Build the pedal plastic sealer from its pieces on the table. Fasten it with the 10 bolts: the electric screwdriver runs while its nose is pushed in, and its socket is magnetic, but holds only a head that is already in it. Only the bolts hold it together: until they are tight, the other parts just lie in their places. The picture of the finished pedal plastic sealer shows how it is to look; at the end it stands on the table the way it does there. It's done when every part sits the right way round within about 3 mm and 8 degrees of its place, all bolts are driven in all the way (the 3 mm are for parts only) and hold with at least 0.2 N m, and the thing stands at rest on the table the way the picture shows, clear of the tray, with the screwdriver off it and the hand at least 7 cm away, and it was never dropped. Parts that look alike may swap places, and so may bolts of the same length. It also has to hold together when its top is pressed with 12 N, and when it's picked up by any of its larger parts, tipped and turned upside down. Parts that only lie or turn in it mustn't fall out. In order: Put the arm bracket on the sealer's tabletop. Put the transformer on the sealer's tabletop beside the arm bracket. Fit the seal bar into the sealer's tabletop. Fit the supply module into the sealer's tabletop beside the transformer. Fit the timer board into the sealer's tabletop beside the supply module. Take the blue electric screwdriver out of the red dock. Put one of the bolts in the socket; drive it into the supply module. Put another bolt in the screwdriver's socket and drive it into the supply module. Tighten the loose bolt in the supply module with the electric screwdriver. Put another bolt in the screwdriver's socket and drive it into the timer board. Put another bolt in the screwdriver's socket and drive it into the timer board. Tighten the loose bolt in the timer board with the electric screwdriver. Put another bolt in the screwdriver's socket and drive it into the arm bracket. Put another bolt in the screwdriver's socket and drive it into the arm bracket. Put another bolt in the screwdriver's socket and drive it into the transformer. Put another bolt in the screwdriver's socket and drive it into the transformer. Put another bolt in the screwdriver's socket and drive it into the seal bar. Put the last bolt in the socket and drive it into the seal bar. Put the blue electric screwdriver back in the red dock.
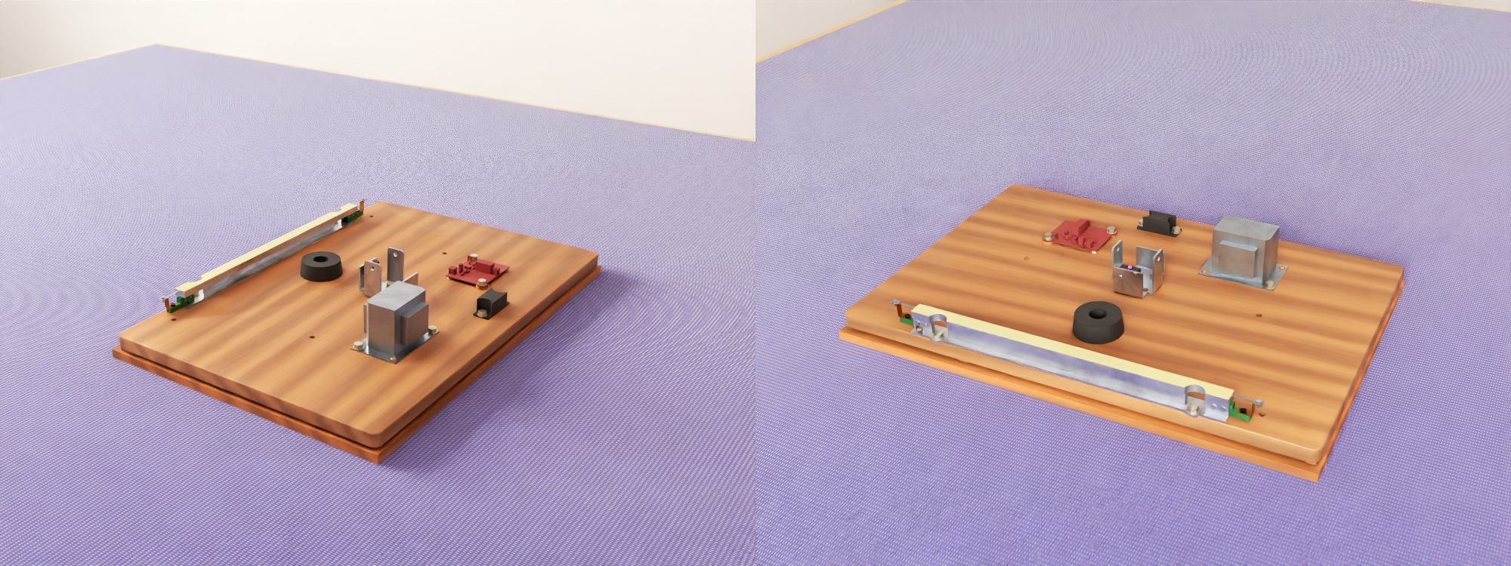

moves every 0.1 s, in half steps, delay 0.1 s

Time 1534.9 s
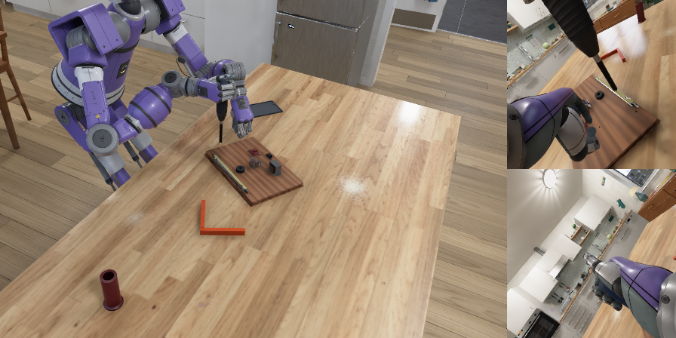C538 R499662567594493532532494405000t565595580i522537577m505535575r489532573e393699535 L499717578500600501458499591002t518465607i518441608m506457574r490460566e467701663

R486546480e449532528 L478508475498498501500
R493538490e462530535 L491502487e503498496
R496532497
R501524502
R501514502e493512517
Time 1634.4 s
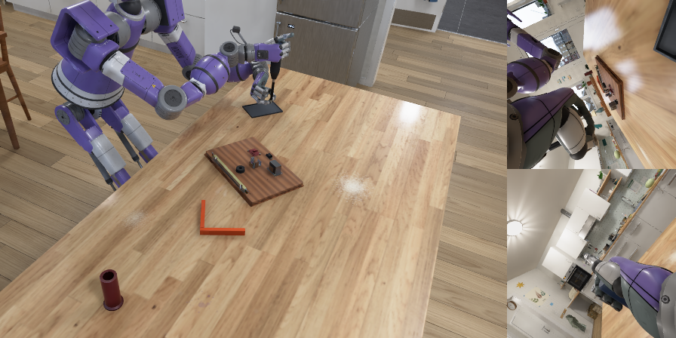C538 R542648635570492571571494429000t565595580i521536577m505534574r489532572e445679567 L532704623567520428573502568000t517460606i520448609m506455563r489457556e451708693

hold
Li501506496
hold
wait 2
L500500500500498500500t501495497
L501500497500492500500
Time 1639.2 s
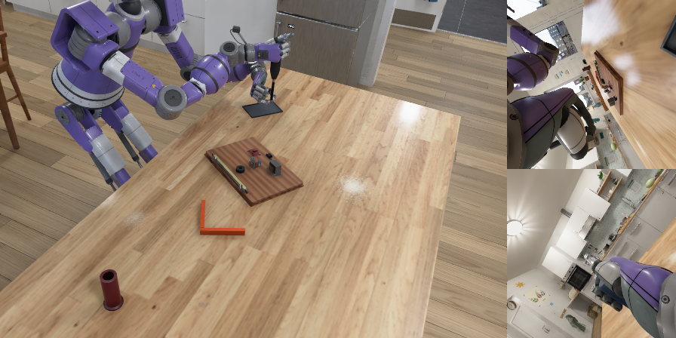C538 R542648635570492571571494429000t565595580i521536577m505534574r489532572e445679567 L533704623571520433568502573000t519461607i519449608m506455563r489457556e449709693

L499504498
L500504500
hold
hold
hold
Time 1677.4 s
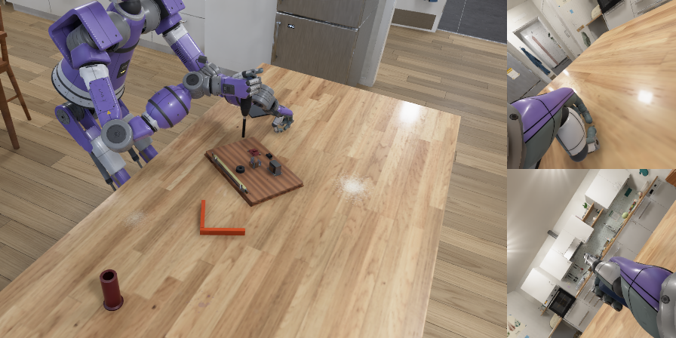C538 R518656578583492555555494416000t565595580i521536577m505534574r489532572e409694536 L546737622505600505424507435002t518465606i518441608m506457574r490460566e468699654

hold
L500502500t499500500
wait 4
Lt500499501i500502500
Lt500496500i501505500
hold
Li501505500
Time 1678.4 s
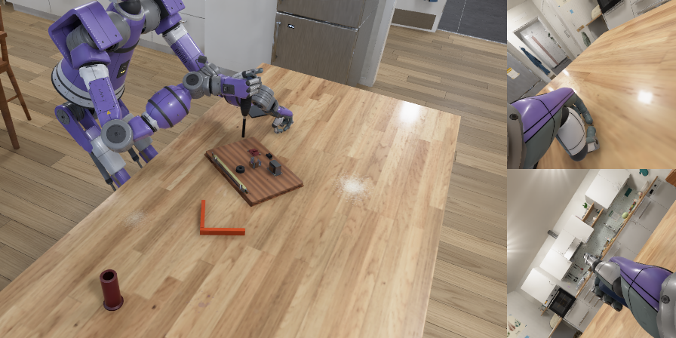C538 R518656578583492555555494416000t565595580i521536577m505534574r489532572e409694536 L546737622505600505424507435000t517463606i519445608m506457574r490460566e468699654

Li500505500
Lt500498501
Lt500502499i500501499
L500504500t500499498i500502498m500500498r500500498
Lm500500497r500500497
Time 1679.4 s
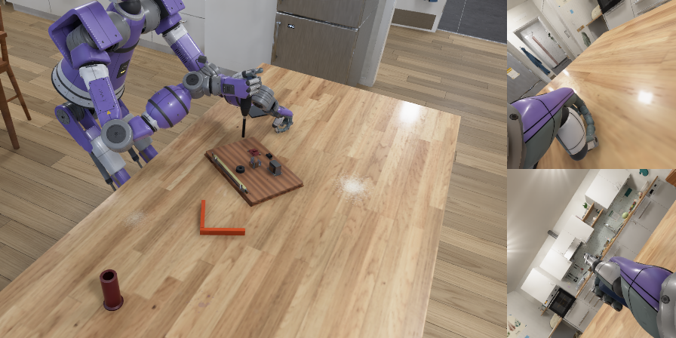C538 R518656578583492555555494416000t565595580i521536577m505534574r489532572e409694536 L546737623505600505424507435000t518462606i520449607m507456568r490460561e468699654

Lt500496498m500500497
Lm500500497r500499497e484508481
Lm500500497
Lm500499498r500499498
Lm500499498r500499498
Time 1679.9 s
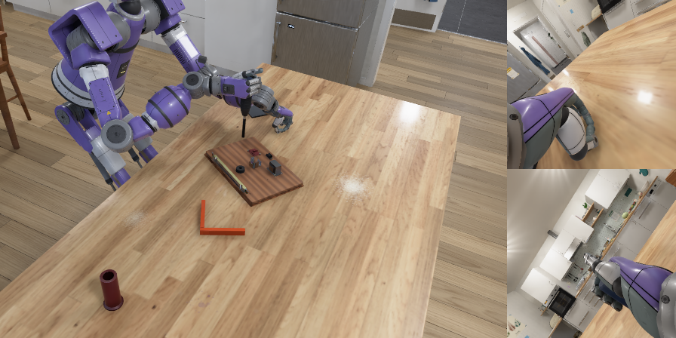C538 R518656578583491555555494416000t565595580i521536577m505534574r489532572e409694536 L546737622505600504424507435000t517462606i519449607m507456564r490459557e466699652

Lm500499499
Lr500499499
Lr500499500
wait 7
Lt501496498
hold
hold
hold
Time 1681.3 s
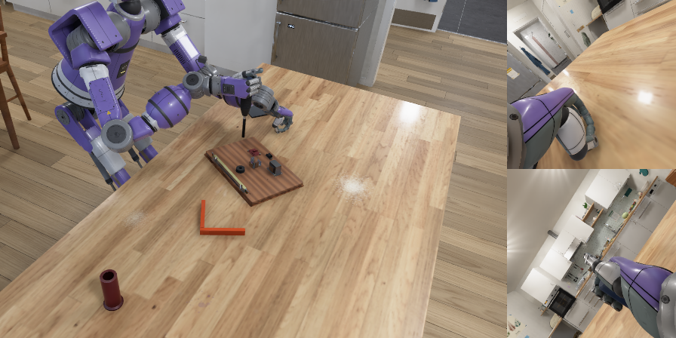C538 R518656578583492555555494416000t565595580i521536577m505534574r489532572e409694536 L546737622505600504424507435000t517462606i519449607m507455563r490457556e466699651

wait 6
L498500501
L498496501
L498488501500502500500
L498480501501504502500
L499478503501510506500
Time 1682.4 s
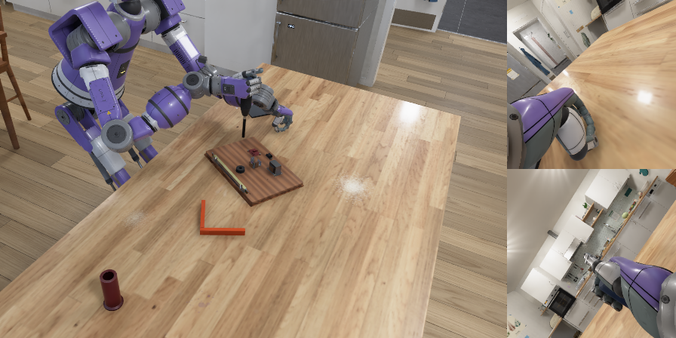C538 R518656578583492555555494416000t565595580i521536577m505534574r489532572e409694536 L545735623504600505423506436000t518462606i519449608m507455563r490457556e466700652

L499478507501520511500
L499480512499528516500
L496486513500532518500
L496490513500534518500
L495494512501536520500e512496532
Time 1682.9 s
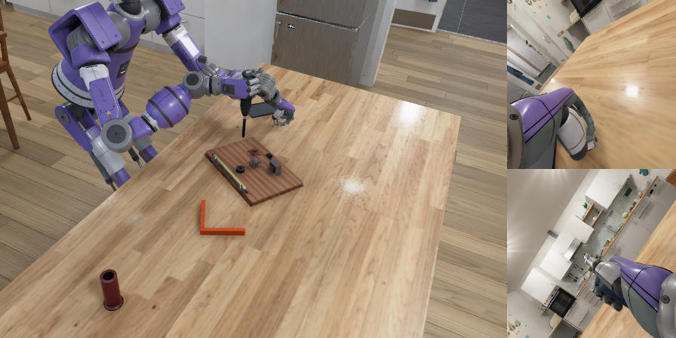C538 R518656578583491555555494416000t565595580i521536577m505534574r489532572e409694536 L544731625492600506410496457000t518462606i519449608m507455563r490457556e468700657

L497492511500538518500e522488543
L497488511499540516500
L496486513499542516500
L494484514498542514500
L496482513499544512500
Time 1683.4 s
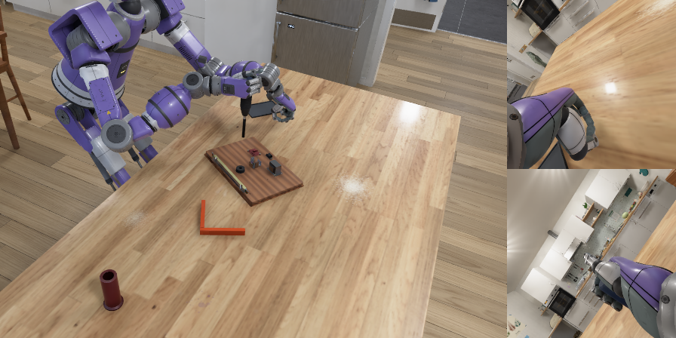C538 R518656578583492555555494416000t565595580i521536577m505534574r489532572e409694536 L543728628481598511402482491000t518462606i519449608m507455563r490457556e472697666

L496482513498548510500
L496478513497550508500
L494474514499552507500
L494470514499554503500e512486541
L494468514498554501500
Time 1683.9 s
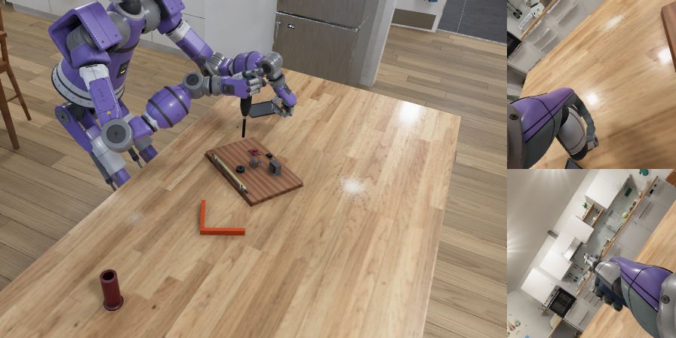C538 R518656578583491555555494416000t565595580i521536577m505534574r489532572e409694536 L542721632482596519409476535000t518462606i519449608m507455563r490457556e474695675

L494466514499556498500
L494464514498556496500
L494462514497556495500
L494462514498554492500
R502498504 L495462512499554489500
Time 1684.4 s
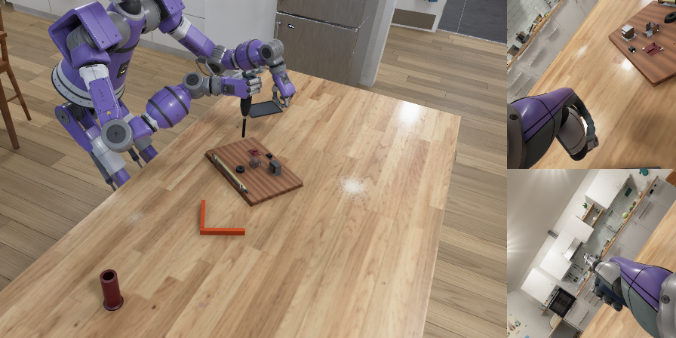C538 R518656578583491555555494416000t565595580i521536577m505534574r489532572e409694536 L541712636498597524437480575000t518462606i519449608m507455563r490457556e476691685

R505496513498498501500 L495462512498554487500
R510492529498496501500e522496507 L492460511497554486500
R517488545498496501500 L491460509497552486500
R523482558499494503500e546494528 L491460509498552483500
R527480570501492502500e551490534 L491460509498550483500
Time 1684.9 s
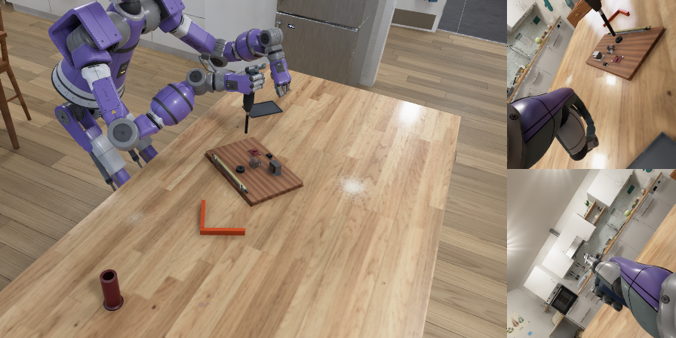C538 R521654586581492558557493418000t565595580i521536577m505534574r489532572e415694540 L540702638521596518476487596000t518462606i519449608m507455563r490457556e477688693

R529478575500492500500 L488460508499548480500
R530480577498492501500e555488542 L488460506499546480500
R531480578498492501500e555484542 L488460506498548479500
R530484577499492503500 L487462505498546479500
R533486578498492501500e548484550 L485460506497546477500
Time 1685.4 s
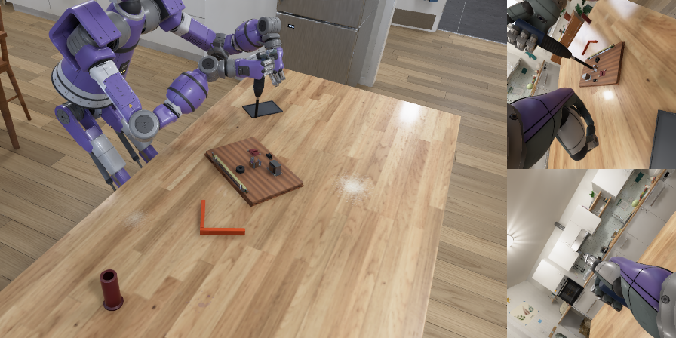C538 R529649606577491563563494423000t565595580i521536577m505534574r489532572e429691551 L538691639544590503517489598000t518462606i519449608m507455563r490457556e477684700

R533490578498492501500 L484462504497546477500
R533494578498492501500e540484552 L482460505496546475500t500496498
R531496578499492503500 L479462502498544474500
R531498574499492503500e535474543 L476460501498542474500
R527498567500492500500e538462526 L476460501496542475500
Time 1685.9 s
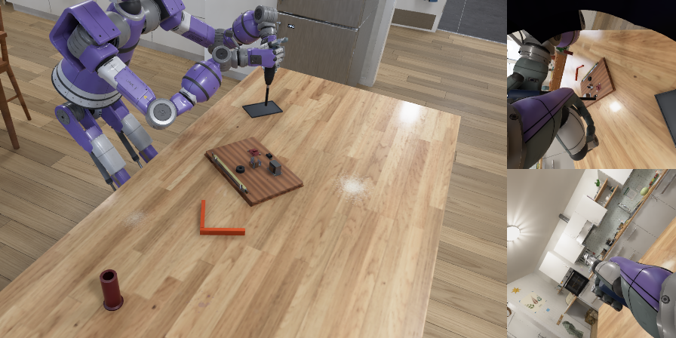C538 R538648627572492569569494428000t565595580i521536577m505534574r489532572e439687565 L533680639560577479551483584000t518462606i519449608m507455563r490457556e476682705

R521498550500494500500e532460510 L476458501495542473500
R516498535e524468508 L472458498497544472500
R507498519 L472458498497542472500
Re506488499 L472458498496542471500
R501500502 L470460499494542471500
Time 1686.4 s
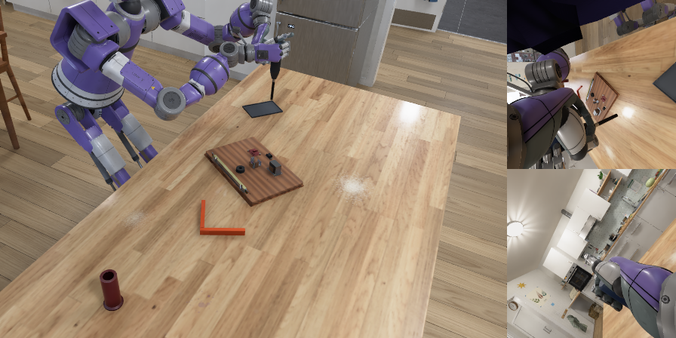C538 R541648635570491571571494430000t565595580i521536577m505534574r489532572e444681568 L526669638564560453573469561000t518462606i519449608m507455563r490457556e476680708

L470462498495540473500
L468462499495540473500
R500498500498498501500 L466462499495538473500e500488513
L466468499494534476500e498484521
R500498500498500501500 L470472499495530478500
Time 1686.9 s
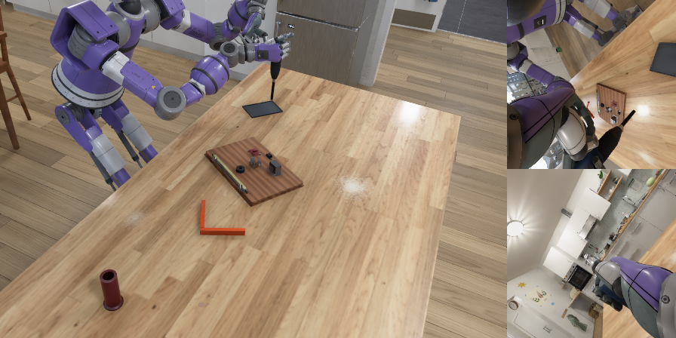C538 R542648635569491572571494430000t565595580i521536577m505534574r489532572e444681567 L518659637556543429581453536000t518462606i519449608m507455563r490457556e475677711

L477478498495526482500
L486484498496518488500
L491492500499510494500
L496496500
hold
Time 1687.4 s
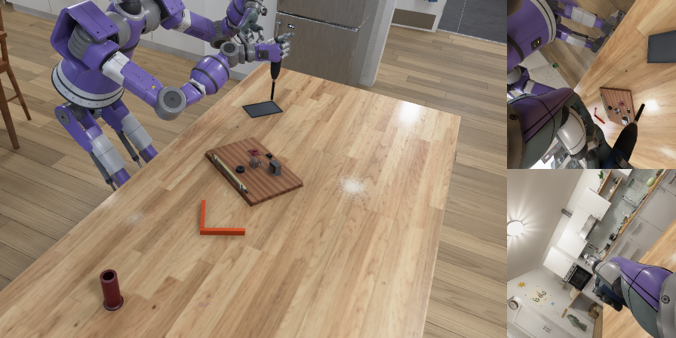C538 R542648635570491571571494430000t565595580i521536577m505534574r489532572e444681567 L514655636550536421580445525000t518462606i519449608m507455563r490457556e476676711

hold
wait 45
L500502500
L499508503496498502500
L499518503493498504500
L498530501491496505500
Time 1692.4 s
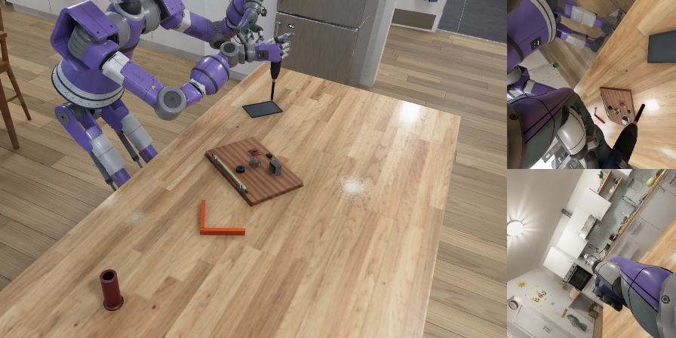C538 R542648635570491571571494430000t565595580i521536577m505534574r489532572e444681567 L514656637550535421580447527000t518462606i519449608m507455563r490457556e474678711

L499538498488494506500
L497540499488494506500
L498542501486494507500
L496542502486494507500
L498544501486494507500
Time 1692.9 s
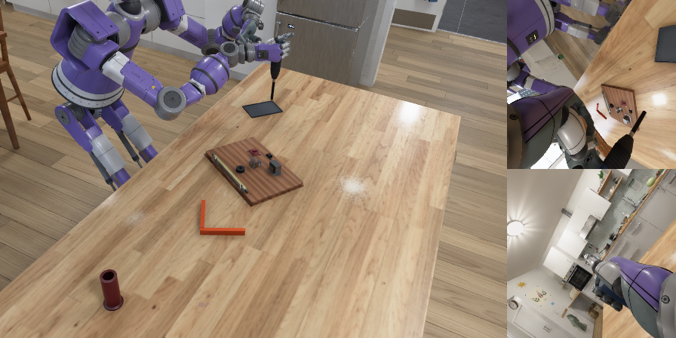C538 R542648635570491571571494430000t565595580i521536577m505534574r489532572e444681567 L513666637552528420582456537000t518462606i519449608m507455563r490457556e465689712

L498546501487494509500
L500544500487494509500
L499544498486494507500
L501542493486494507500
L501542484484494508500
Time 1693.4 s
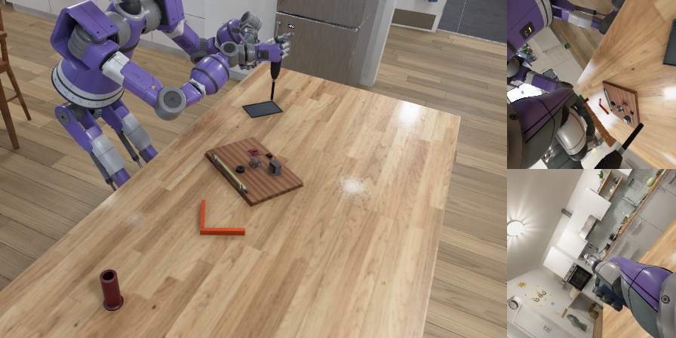C538 R542648635570491571571494430000t565595580i521536577m505534574r489532572e444681567 L513678636555522419582467546000t518462606i519449608m507455563r490457556e454698709

L502542474483494511500
L503540467483492511500
L505536461484492508500
L505534457484492508500
L508530453482494509500
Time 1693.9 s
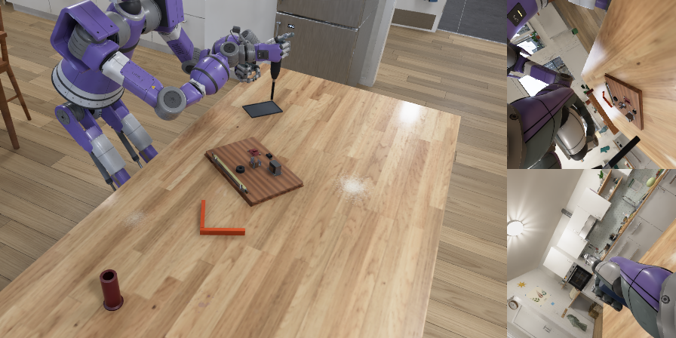C538 R542648635570491571571494430000t565595580i521536577m505534574r489532572e444681567 L515687628558515420581482556000t518462606i519449608m507455563r490457556e447706701

L508528451484494508500
L510526450485494510500
L508526451487494509500
L509526453488494506500
L512522458489494505500
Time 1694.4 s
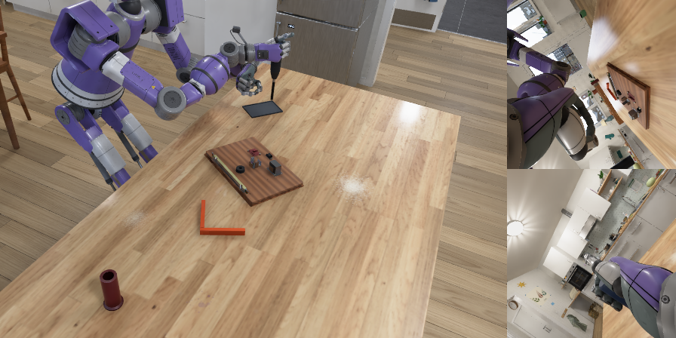C538 R542648635570491571571494430000t565595580i521536577m505534574r489532572e444681567 L517694615561509421579496561000t517462606i519449608m507455563r490457556e444711690

L515520459491496505500
L518518460493496504500
L522516460495498503500
L525514460
L527512461
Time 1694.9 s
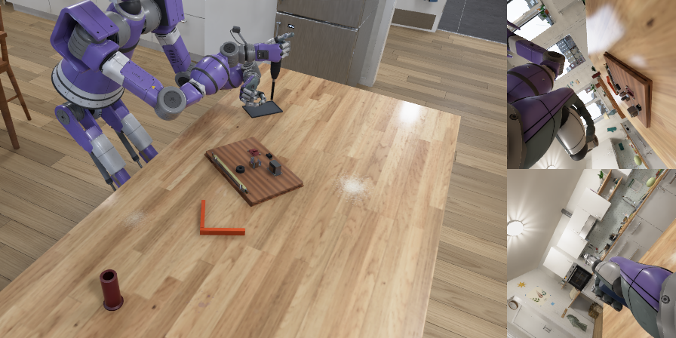C538 R542648635570491571571494430000t565595580i521536577m505534574r489532572e444681567 L522699604563506422578502563000t517462606i519449608m507455563r490457556e447712681

L528510463
L526508467
L519506475
L513504482
hold
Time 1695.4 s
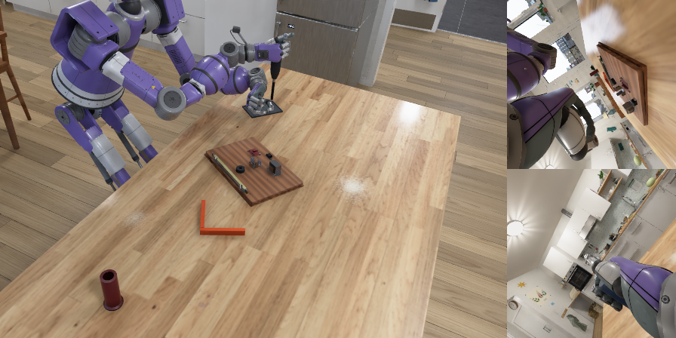C538 R542648635570491571571494430000t565595580i521536577m505534574r489532572e444681567 L528701597563506422578502563000t517462606i519449608m507455563r490457556e452711675

hold
hold
L500500500
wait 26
L499500503500498500500
L495502507501496502500
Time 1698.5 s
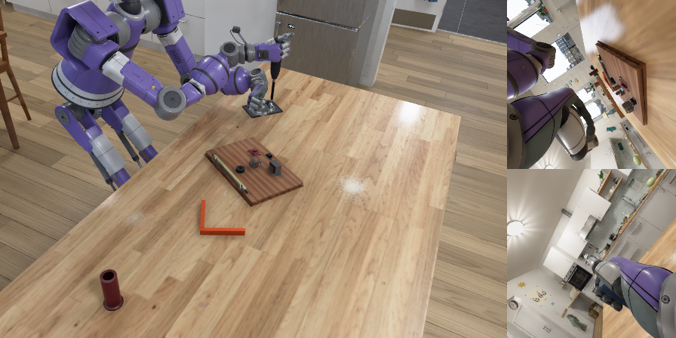C538 R542648635570491571571494430000t565595580i521536577m505534574r489532572e444681567 L528701596563506423577502563000t517462606i519449608m507455563r490457556e452711675

L487508514501492502500e478508518
L478512523501488502500
L470516529502484504500
L469514532502482504500
L473514532502482504500
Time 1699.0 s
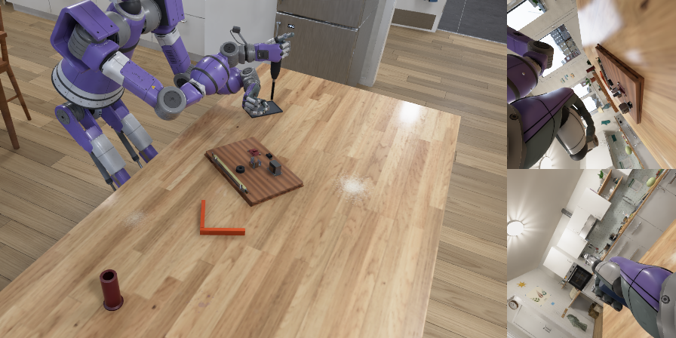C538 R542648635570491571571494430000t565595580i521536577m505534574r489532572e444681567 L523704603571509431570503572000t517462606i519449608m507455563r490457556e442714680

L482514534502482504500
L490514534502482504500
L501510533502482504500e474500529
L515506533502480504500e489496535
L526504534504478503500
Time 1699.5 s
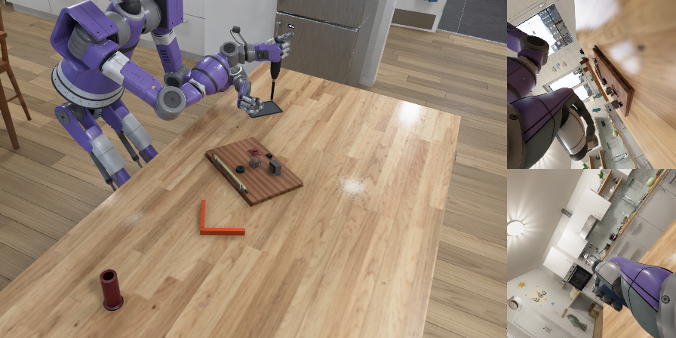C538 R542648635570491571571494430000t565595580i521536577m505534574r489532572e444681567 L523707612582513444557503582000t517462606i519449608m507455563r490457556e433715687

L532506535505478504500
L533504535503476505500
L533500535503476505500
L529498530503478505500
L524494526504482503500
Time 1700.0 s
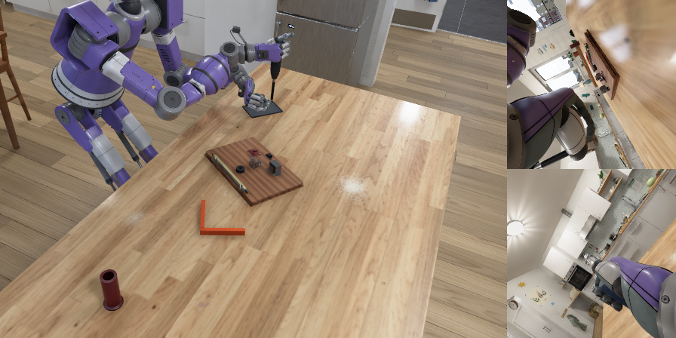C538 R542648635570491571571494430000t565595580i521536577m505534574r489532572e444681567 L531708621590518461539503592000t517462606i519449608m507455563r490457556e433715688

L514488513
L505486504500496500500
L500488500
L497490499
hold
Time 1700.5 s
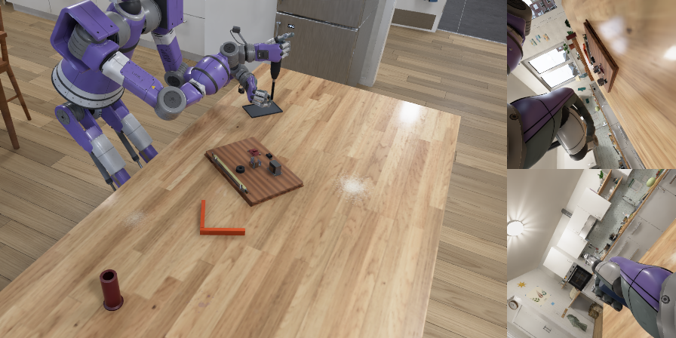C538 R542648635570491571571494430000t565595580i521536577m505534574r489532572e444681567 L533705623592519466534502594000t517462606i519449608m507455563r490457556e433715688

L500500500
hold
L500500500
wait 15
L500496500
L502494499
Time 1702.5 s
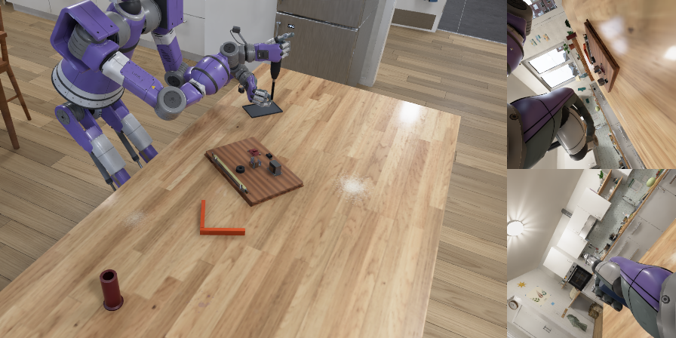C538 R542648635570491571571494430000t565595580i521536577m505534574r489532572e444681567 L533705623592519466534502594000t517462606i519449608m507455563r490457556e433715688

L502494499
hold
L500498500
hold
L501498502
L499498503
hold
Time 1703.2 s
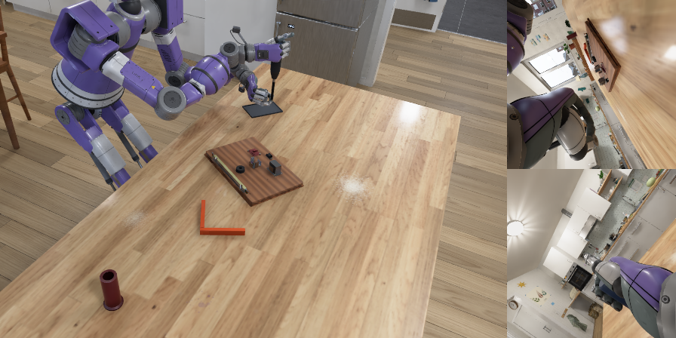C538 R542648635570491571571494430000t565595580i521536577m505534574r489532572e444681567 L534704623592519466534502594000t517462606i519449608m507455563r490457556e434715688

L496498502
hold
L497498499
hold
L498500496
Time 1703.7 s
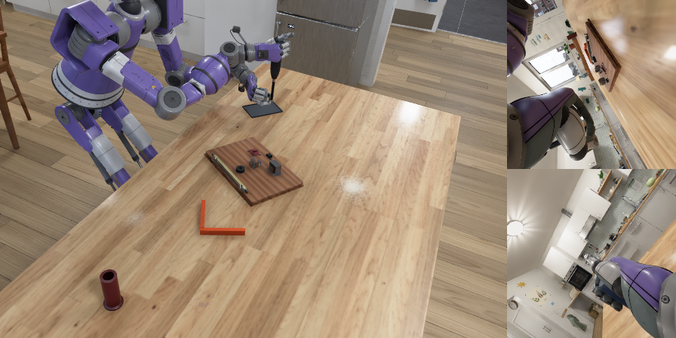C538 R542648635570492571571494430000t565595580i521536577m505534574r489532572e444681567 L533704623592519466534502594000t517462606i519449608m507455563r490457556e434715688

hold
L501500497
hold
hold
L502498499
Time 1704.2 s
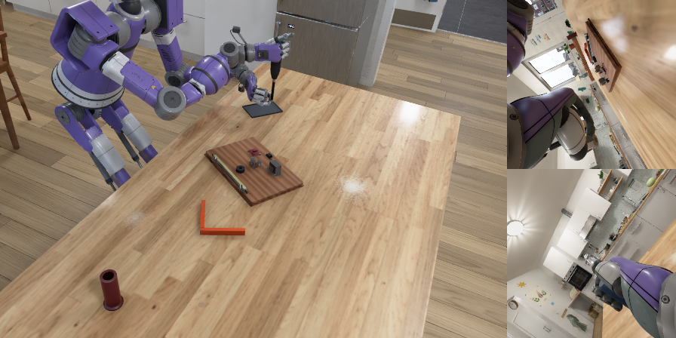C538 R542648635570492571571494430000t565595580i521536577m505534574r489532572e444681567 L533704623592519466534502594000t517462606i519449608m507455563r490457556e434715688

Le501500493
hold
L501500502
hold
L499500503
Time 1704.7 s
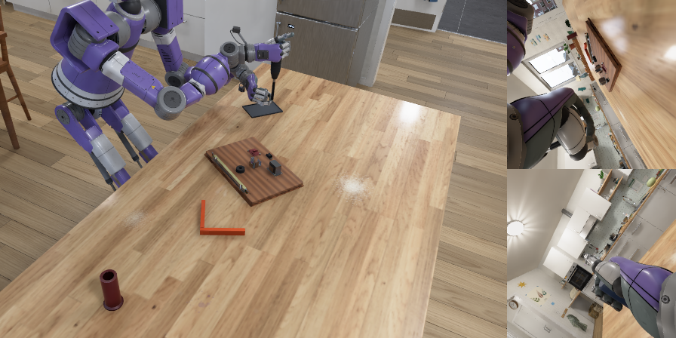C538 R542648635569491571571493430000t565595580i521536577m505534574r489532572e444681567 L533703623592519466534502594000t517462606i519449608m507455563r490457556e434715687

L499500503
L499498503
L498498501
hold
L497500499
